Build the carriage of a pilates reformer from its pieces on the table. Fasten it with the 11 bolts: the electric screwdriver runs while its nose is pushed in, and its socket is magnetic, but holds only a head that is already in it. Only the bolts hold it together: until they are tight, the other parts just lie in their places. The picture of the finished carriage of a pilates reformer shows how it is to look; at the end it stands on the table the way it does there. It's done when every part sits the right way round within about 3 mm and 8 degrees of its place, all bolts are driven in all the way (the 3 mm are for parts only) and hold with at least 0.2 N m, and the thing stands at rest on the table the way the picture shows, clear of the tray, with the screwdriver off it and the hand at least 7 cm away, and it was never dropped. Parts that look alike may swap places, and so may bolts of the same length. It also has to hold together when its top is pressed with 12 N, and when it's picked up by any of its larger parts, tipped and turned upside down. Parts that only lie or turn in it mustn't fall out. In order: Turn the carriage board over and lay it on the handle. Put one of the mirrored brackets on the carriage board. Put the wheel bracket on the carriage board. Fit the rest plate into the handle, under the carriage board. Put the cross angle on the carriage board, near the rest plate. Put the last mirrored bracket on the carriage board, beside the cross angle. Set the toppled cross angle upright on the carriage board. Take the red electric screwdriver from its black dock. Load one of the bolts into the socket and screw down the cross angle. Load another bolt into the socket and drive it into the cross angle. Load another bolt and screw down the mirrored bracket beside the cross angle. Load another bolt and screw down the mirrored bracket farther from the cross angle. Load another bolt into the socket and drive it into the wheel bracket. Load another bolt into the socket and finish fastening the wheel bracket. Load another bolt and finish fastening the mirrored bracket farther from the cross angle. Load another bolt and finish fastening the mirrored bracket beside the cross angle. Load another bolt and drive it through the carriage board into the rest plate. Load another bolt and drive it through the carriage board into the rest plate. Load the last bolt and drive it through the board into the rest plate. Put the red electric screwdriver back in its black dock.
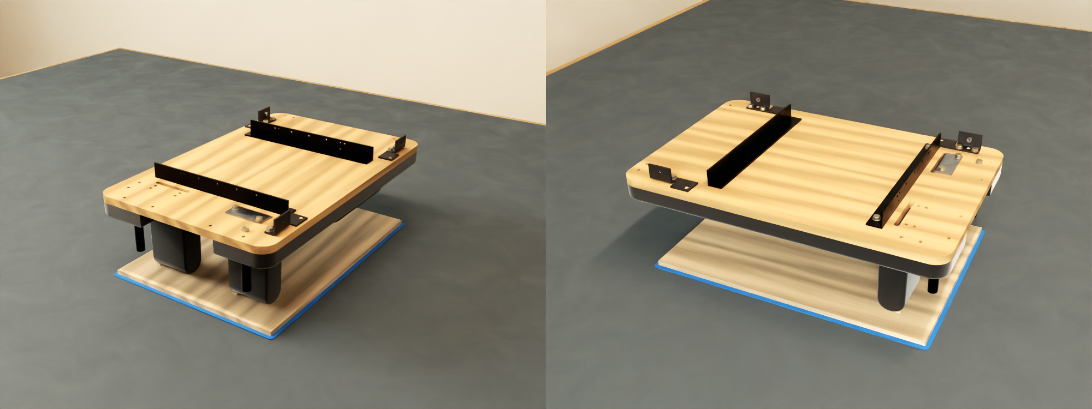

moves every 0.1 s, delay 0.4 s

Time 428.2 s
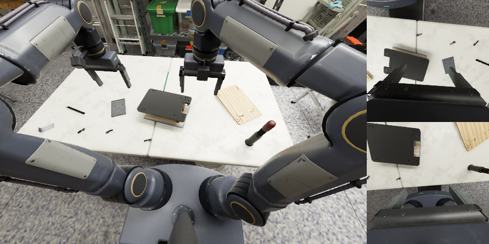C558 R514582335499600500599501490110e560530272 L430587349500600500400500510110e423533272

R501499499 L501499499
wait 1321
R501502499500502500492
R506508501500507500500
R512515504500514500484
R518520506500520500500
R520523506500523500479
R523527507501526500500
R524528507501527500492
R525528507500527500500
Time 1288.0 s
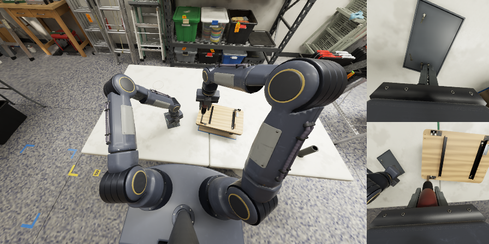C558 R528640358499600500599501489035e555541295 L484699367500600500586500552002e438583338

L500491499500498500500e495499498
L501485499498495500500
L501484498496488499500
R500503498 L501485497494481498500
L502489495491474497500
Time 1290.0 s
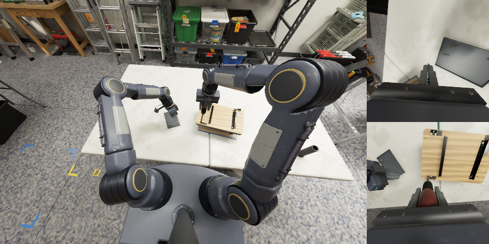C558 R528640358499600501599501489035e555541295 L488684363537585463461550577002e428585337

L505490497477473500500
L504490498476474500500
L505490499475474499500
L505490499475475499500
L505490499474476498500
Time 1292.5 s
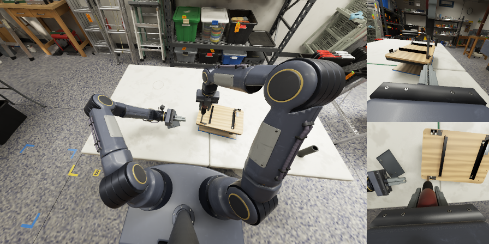C558 R529641358499600500599501489035e555541296 L503671360599510490490500401002e409604333

R474504505494500478500
R471507506493500477500
R472510505493500478500
R476510504494500481500
R486507501497500489500 L501499499
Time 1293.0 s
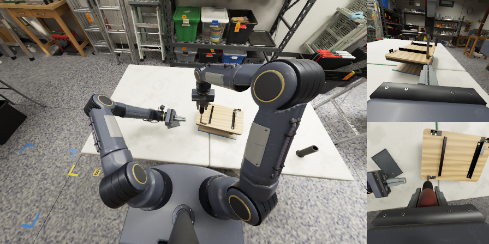C558 R525640359508600497599492489035e546543299 L503671360599510490490500401002e409604333

R495500499499500496500
R502491498500500502500
R505484497501501505500
R507483498501501507500
R505485498502500508500
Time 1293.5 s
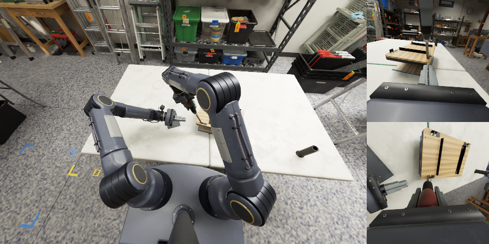C558 R512644362547587487587452493035e521559308 L503671360599510490490500401002e409604332

R500484498504500512500
R493482498505500516500
R484482498506500520500
R477484499506500521500
R477485499505500519500
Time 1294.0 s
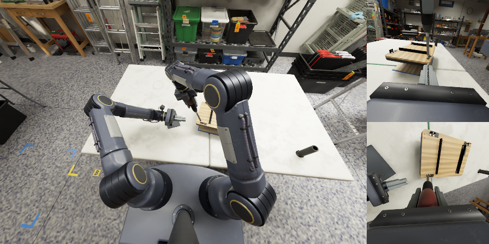C558 R513638362539591488591460492035e526554306 L503671360599510490490500401002e409604332

R482488500504500515500
R491492500
R498497499
hold
hold
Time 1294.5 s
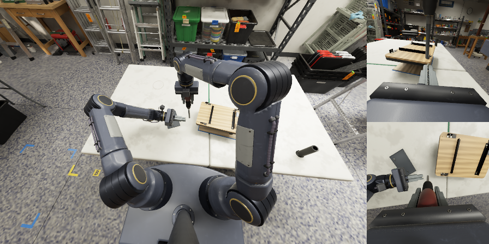C558 R505630362509600497599490489035e539545299 L503671360599510490490500401002e409604332

hold
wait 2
R501498499500500501500
hold
hold
R501499498
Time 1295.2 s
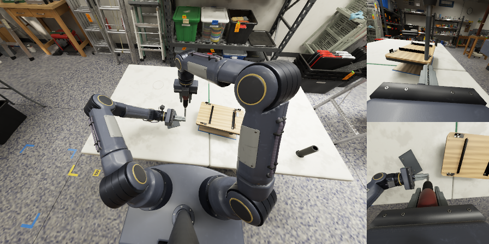C558 R502628362500600500599500489035e540544299 L503671360599510490490500401002e409604332

hold
hold
hold
hold
hold
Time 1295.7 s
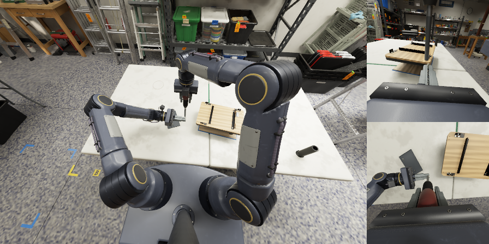C558 R502628362499600499599501489035e541544299 L503671360599510490490500401002e409604332

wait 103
L500497501
L498494504
L498492504
L499492501
L500493499
L501494499
L501494499
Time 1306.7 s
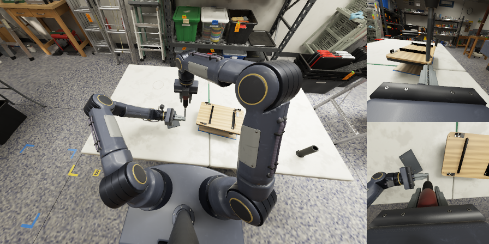C558 R502628362499600500599501489035e541544299 L503670361599510490490500401002e409603332

L501493499
L500493499500500499500
hold
hold
hold
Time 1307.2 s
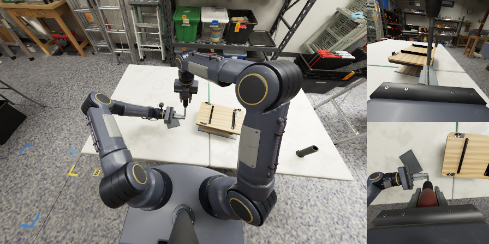C558 R502628362499600500599501489035e541544298 L502667362599511490490500401002e409600332

L501497500
L501498500
L501499499
R501502498
hold
hold
